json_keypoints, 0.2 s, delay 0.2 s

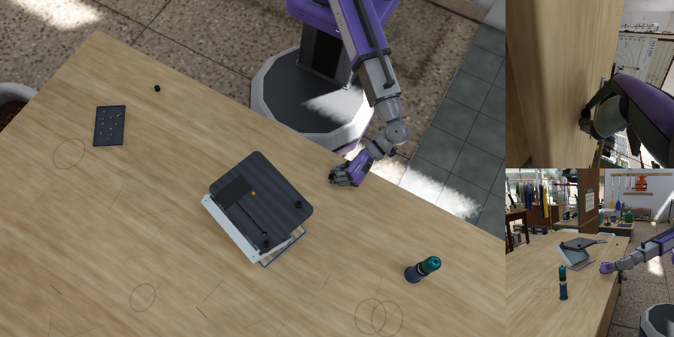R 578 325 14, 27 -74 -61, 94 35 -1, 2, tips 15 32 122, 16 64 122, 7 36 86, -8 31 78, -18 32 70. Base. Camera 1144 405 1300, -33 -22 -92, -52 85 -2
{"arm": {"points": [545.1, 414.2, 87.3, 567.0, 321.4, 13.7, 588.1, 329.1, 13.6], "thumb": [15.0, 32.3, 122.2], "index": [15.5, 63.7, 122.4], "middle": [6.5, 35.8, 86.2], "ring": [-8.4, 31.3, 78.1], "little": [-17.8, 32.0, 70.1]}, "base": [0.0, 0.0, 0.000]}

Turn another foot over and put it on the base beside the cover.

{"arm": {"points": [545.1, 414.3, 87.3, 568.1, 321.9, 13.6, 586.9, 328.8, 13.5], "thumb": [15.5, 37.4, 120.7], "index": [15.9, 61.9, 122.0], "middle": [6.6, 34.3, 82.7], "ring": [-8.4, 30.3, 74.1], "little": [-16.8, 31.5, 67.6]}, "base": [-0.1, -0.1, 0.000]}
